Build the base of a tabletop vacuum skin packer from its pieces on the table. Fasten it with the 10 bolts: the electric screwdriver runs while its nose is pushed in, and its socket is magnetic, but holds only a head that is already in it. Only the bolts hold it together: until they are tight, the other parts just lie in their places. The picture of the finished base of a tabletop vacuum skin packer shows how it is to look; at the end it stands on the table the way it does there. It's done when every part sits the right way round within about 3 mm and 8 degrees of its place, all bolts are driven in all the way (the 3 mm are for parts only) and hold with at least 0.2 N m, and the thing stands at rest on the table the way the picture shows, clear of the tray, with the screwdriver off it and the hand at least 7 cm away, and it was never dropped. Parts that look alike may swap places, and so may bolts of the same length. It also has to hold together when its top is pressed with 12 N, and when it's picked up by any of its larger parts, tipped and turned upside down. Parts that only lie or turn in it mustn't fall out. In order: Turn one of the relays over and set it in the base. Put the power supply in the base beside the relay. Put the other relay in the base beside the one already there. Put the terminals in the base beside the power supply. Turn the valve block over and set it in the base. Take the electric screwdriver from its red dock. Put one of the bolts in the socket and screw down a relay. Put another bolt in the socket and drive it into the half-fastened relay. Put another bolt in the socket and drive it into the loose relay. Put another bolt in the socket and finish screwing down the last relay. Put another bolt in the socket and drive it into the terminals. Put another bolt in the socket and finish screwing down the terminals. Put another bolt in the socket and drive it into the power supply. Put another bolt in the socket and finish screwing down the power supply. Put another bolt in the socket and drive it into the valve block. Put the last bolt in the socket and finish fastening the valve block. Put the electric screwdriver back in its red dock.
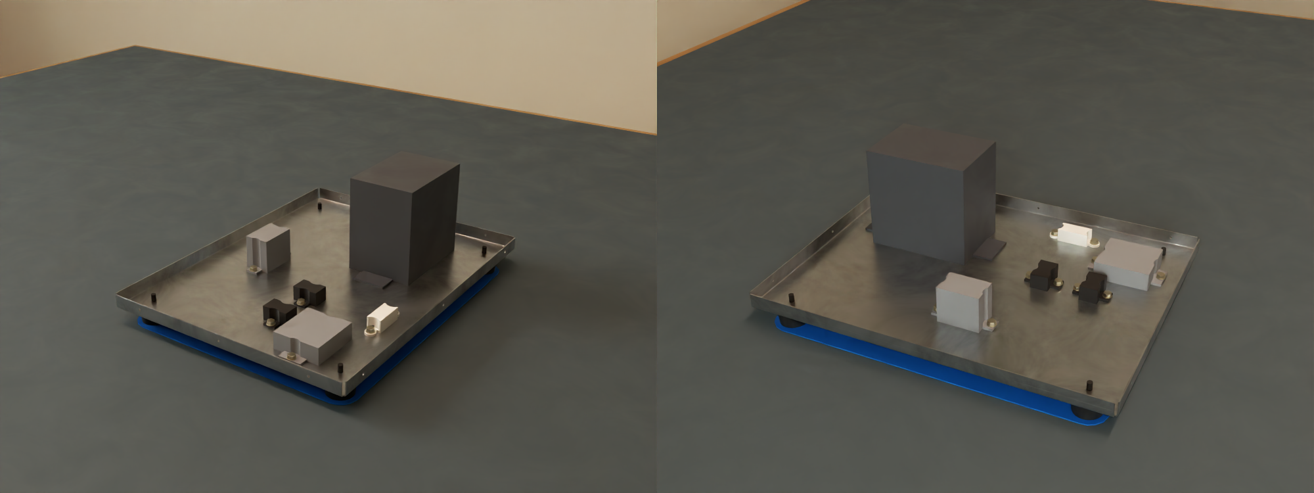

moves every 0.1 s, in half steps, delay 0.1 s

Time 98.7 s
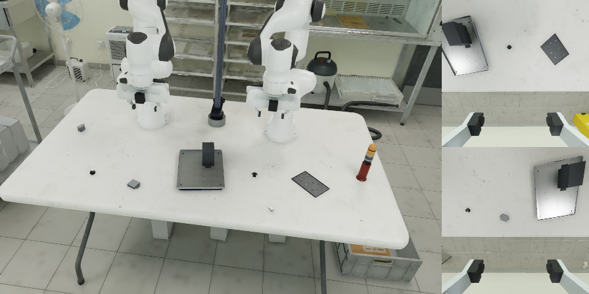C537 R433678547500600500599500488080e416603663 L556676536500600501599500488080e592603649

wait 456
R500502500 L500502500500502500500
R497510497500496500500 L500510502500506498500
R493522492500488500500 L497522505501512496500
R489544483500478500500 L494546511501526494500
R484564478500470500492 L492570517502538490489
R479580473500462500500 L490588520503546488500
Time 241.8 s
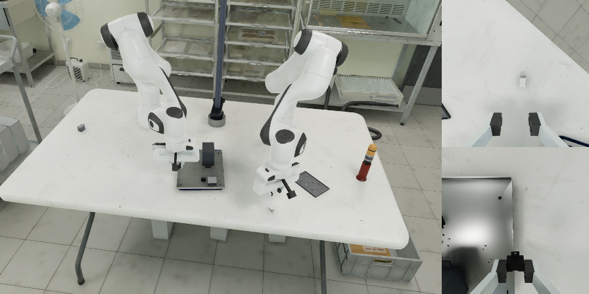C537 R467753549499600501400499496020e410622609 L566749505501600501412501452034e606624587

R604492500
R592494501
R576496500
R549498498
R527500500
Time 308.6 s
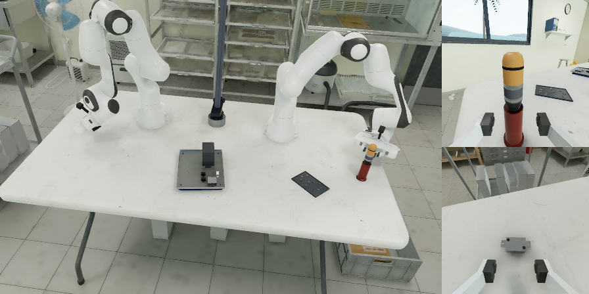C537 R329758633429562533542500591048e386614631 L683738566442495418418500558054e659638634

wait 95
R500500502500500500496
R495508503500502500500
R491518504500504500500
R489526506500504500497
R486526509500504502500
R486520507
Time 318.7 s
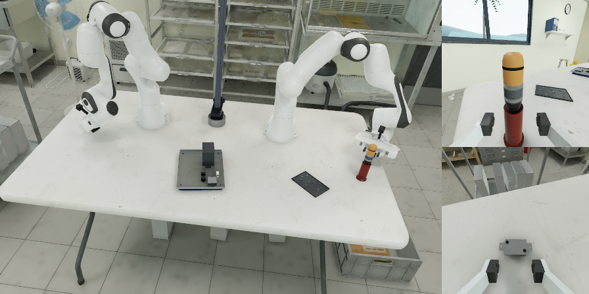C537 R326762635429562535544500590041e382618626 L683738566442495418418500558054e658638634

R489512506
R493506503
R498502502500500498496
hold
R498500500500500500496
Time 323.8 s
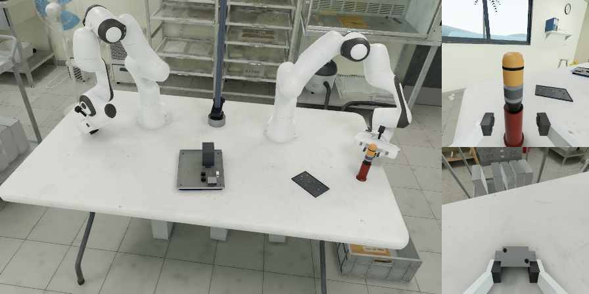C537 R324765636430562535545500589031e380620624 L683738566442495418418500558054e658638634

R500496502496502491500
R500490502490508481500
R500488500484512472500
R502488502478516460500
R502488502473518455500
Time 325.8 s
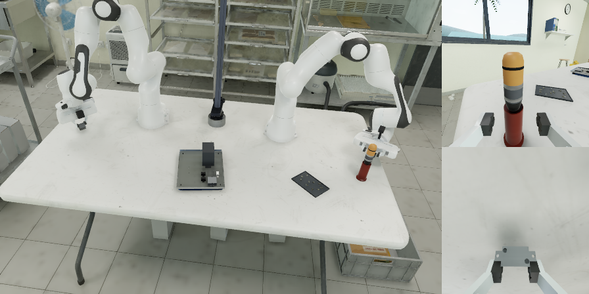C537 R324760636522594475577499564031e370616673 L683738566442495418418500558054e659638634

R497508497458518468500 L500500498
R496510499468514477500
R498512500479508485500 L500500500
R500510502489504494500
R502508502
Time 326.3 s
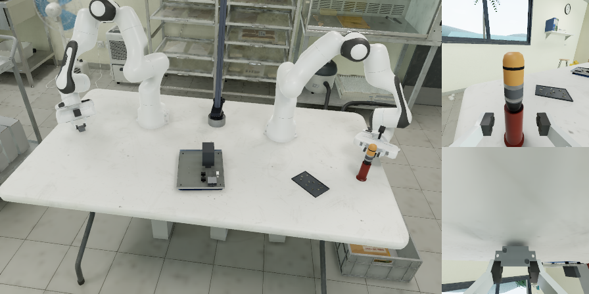C537 R323763635534579449583500556031e364624687 L683738566442495418418500558054e659638634

R502506500
L500500500
hold
R500500500500500498514
R500500500500500498510
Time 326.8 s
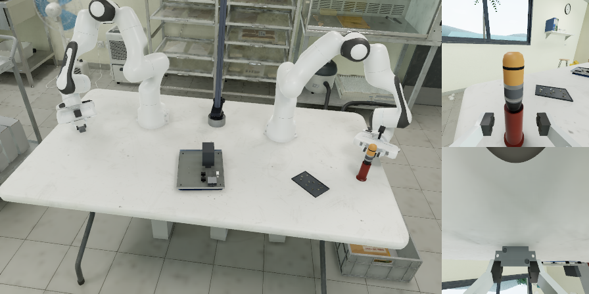C537 R324764635534579449583500555034e364625688 L683738566442495418418500558054e659638634

hold
hold
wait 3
R500498502
R498494502
R497484505
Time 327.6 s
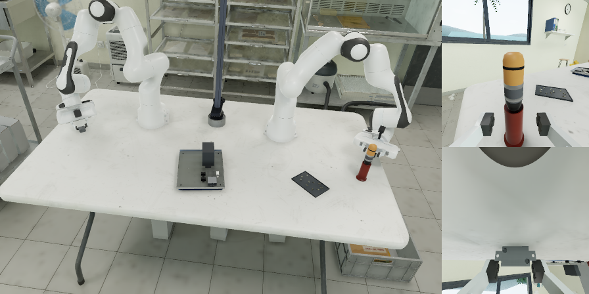C537 R324763635535579449583499555041e364625688 L683738566442495418418500558054e659638634

R494474507502500500500
R494466509508498500500
R497464505517496497500
R502472500531492496500
R505486495548490496505
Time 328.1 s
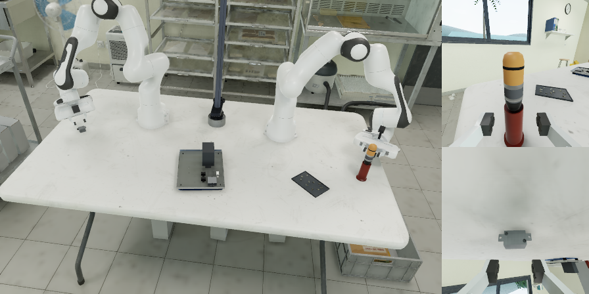C537 R322756637536583457582493556041e371617678 L683738566442495418418500558054e659638634

R508498490558488498500
R510502490563486503507
R510504490563486511500
R508506490561488521500 L500500500
R506508489557488531500
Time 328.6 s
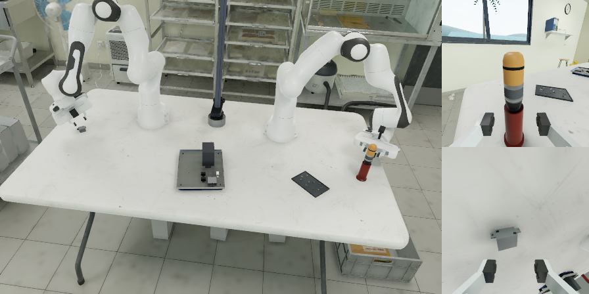C537 R325755635534593510578466553048e372614661 L683738566442495418418500558054e659638634

R507506487553486540500e507498457
R507504487547486547500
R506504489540484552500
R506504491538484553500
R506504491533484554500
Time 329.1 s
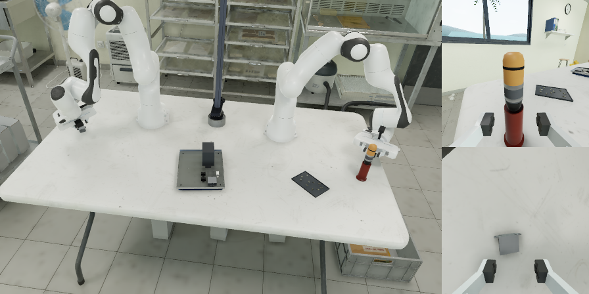C537 R326756632494585552584477548048e375614649 L683738566442495418418500558054e659638634

R506502491528484551500
R504500491525486546500
R504500493518490532500
R501502494510494519500
hold
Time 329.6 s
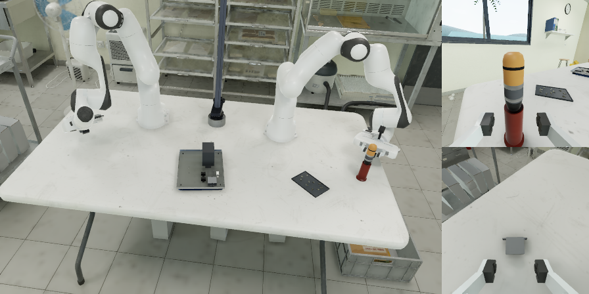C537 R327756630458563565584500555048e374617640 L683738565442495418418500558054e659638634

R502502500
hold
hold
R500500500
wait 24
R500500500500500500496
R498506502
R497514505
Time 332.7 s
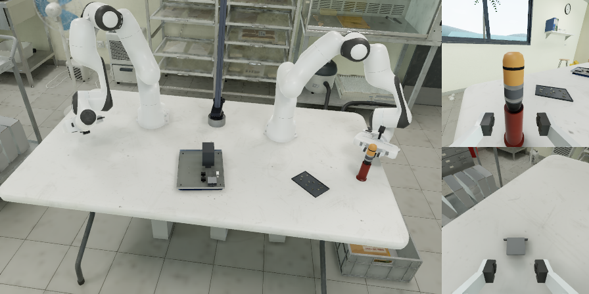C537 R327756629457562565583500555048e373617640 L683738566442495418418500558054e659638634

R494524511500500500496
R491530514
R491528514502500500500
R493520515
R494512511
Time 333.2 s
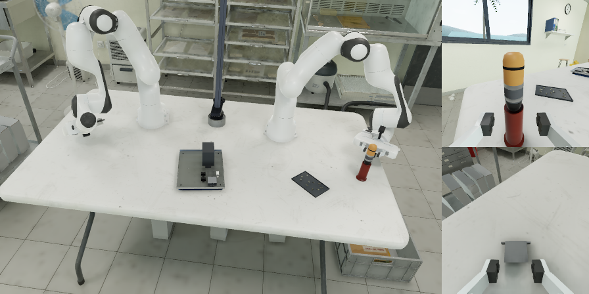C537 R325763633457561566584500555041e367622639 L683738566442495418418500558054e659638634

R494506507
hold
R500502502500500500496
hold
hold
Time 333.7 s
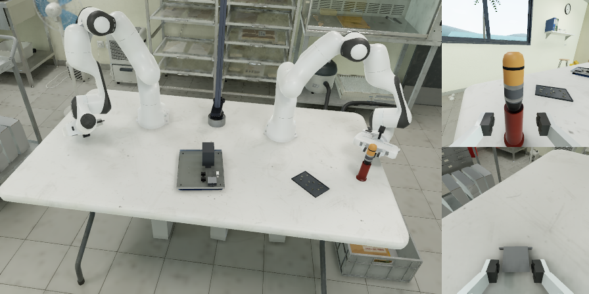C537 R324764634457561566583500555041e366622639 L683738566442495418418500558054e659638634

R500500500500500500496
hold
R500500500500500500496
hold
R500500500500500500496
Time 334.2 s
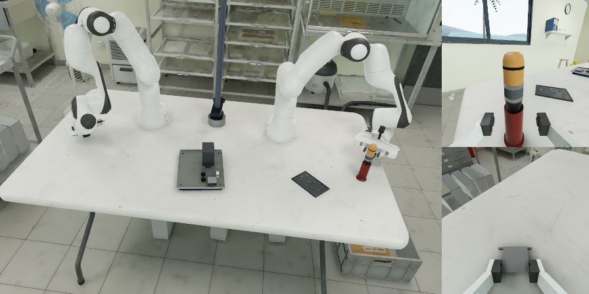C537 R324764634456561566583500555031e366622639 L683738566442495418418500558054e659638634

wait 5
Re535494450
hold
hold
R500500500 L500500500
hold
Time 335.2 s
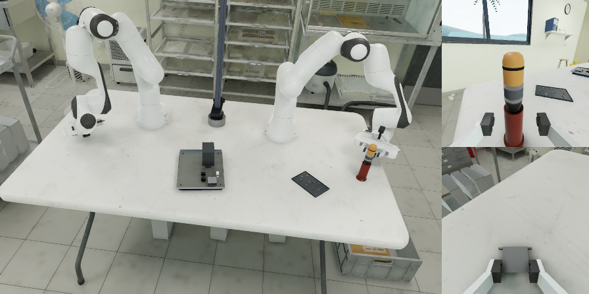C537 R324764634457561566584500555031e370622633 L683738565442495418418500558054e659638634

L500500500
R498500500
hold
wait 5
R500498500498500500500
R500496500495500497500
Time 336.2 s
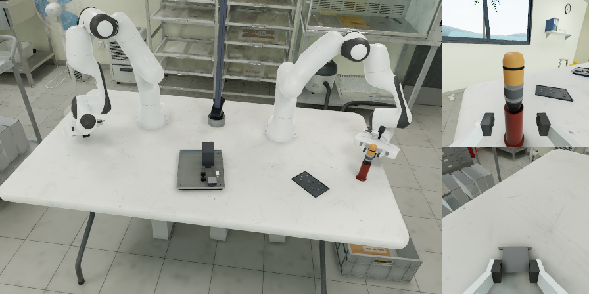C537 R324764634457561566583500555031e370622633 L683738566442495418418500558054e659638634

R500494500489500494500
R502490500477500485500
R502486500464500476500
R500484502454500468500
R500486500448502464500
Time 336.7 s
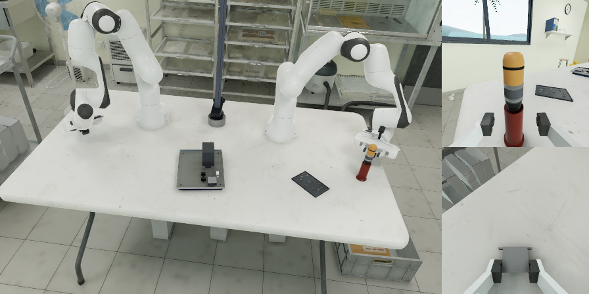C537 R325762634466579552583500556031e374615644 L683738566442495418418500558054e659638634

R500490500448502466500
R500492500451500469500
R498494500457500472500e493498550
R497496497462502478500
R500500500466502478500
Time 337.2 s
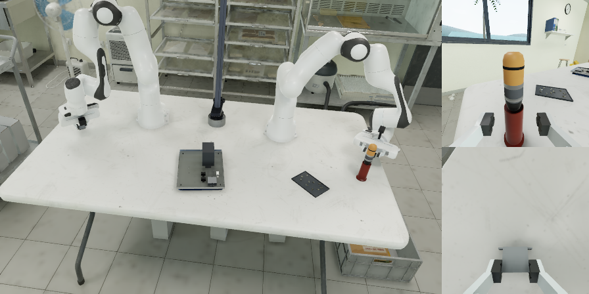C537 R325759634493599513583499556031e374613657 L683738566442495418418500558054e659638634

R500500502465502480500
R502502502464502478500
R502504500460500475500e484518585
R500504500457500472500
R500506498453500470500
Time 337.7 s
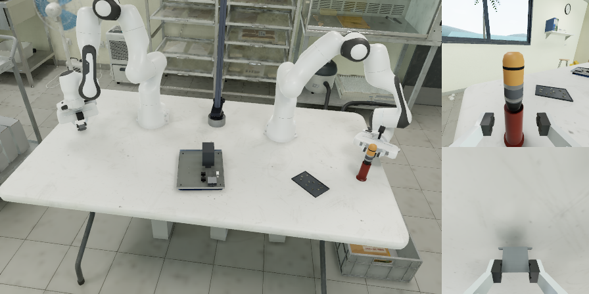C537 R325760634514597479583500556031e370617678 L683738566442495418418500558054e659638634

R498508498451502469500
R500510500460502475500
R502512502473502482500
R502512502488500491500
R500508500497500495500 L500500500
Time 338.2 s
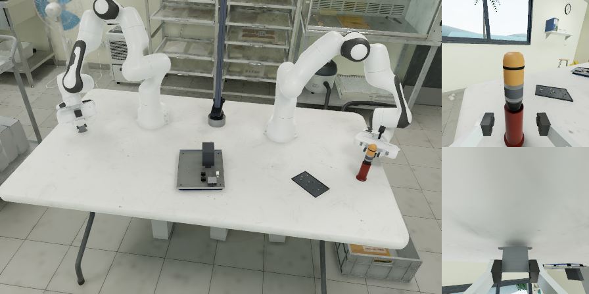C537 R325763633533579449583500555031e366629699 L683738566442495418418500558054e659638634

R500504500
R500504500500500500500
hold
R500502500500500500514 L500500500
R500502500500500500510
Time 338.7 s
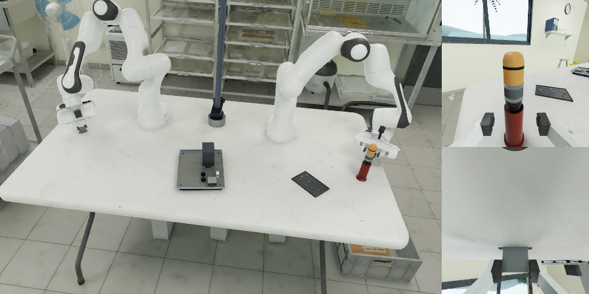C537 R325763633534579449583500555031e366630699 L683738566442495418418500558054e659638634

hold
hold
hold
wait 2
R500496502
R499492504
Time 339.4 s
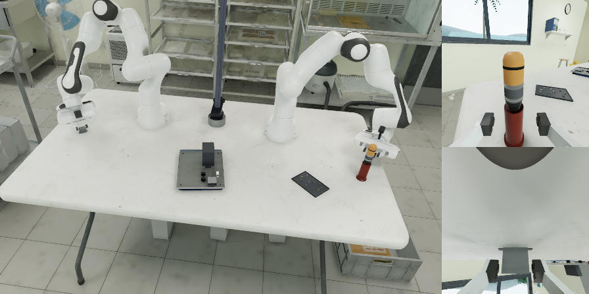C537 R325763633534579449583500555041e366630699 L683738566442495418418500558054e659638634

R497482505
R495474505502502500500
R491464506506504499500
R491462506511510498500
R489472502518520494500
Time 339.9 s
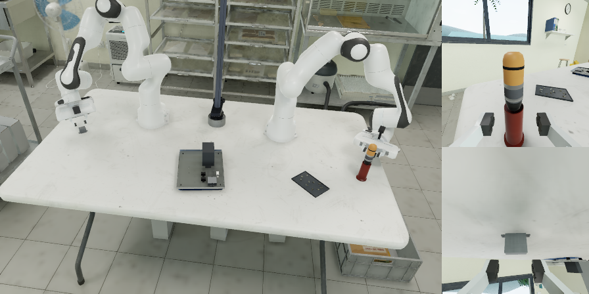C537 R323756635532581451586497552041e371623695 L683738566442495418418500558054e659638634

R491484496527528489500
R490494490531534488500
R490500490534540487500
R490504490535542487500
R488502487537542491504
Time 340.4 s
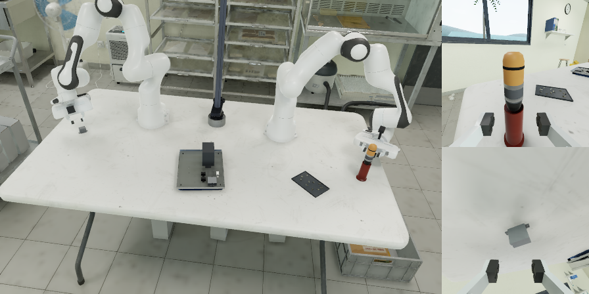C537 R320754633528590466596476516041e372616680 L683738566442495418418500558054e659638634

R491502486536544493500
R490504488536546493500
R490504488534546495500
R490502488533546497497
R490502488535548499500
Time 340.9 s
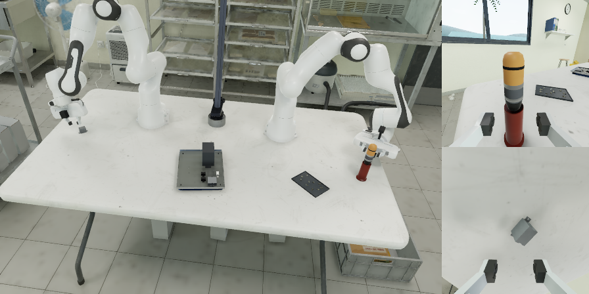C537 R318755630523596485590473465043e372614666 L683738566442495418418500558054e659638634

R490502488535548501500
R493502486534548505500
R492502488533548507500
R492502490529544506500
R493502492524536503500
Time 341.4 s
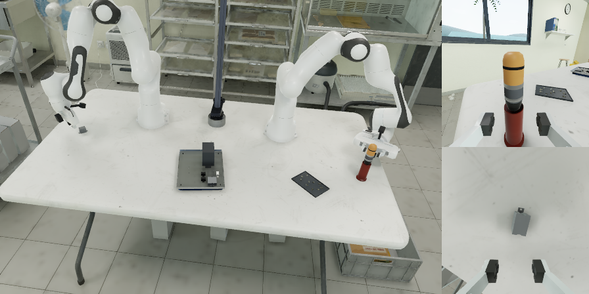C537 R315755627517598506564493424042e372614656 L683738566442495418418500558054e659638634

R497502493516522501500
R499502496508512502500
hold
hold
hold
hold
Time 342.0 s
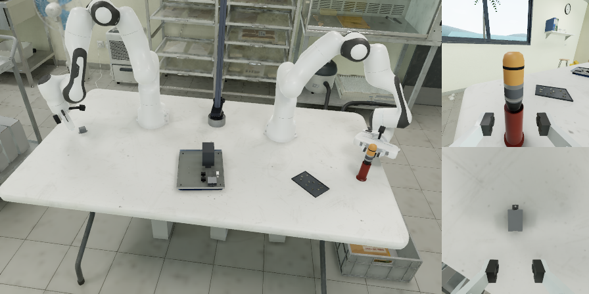C537 R315756626517598511555500417042e371615654 L683738566442495418418500558054e659638634

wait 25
R500500500500500498494
R507502506
R516506512500500500495
R527512518
R538520524
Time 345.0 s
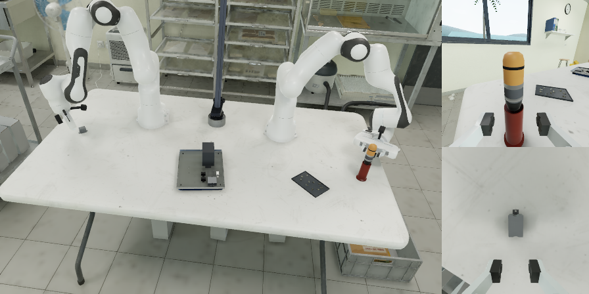C537 R318757628518598511555500417034e372615655 L683738566442495418418500558054e659638634

R536524522
R527524516
R514522509
R507518506
R502514502
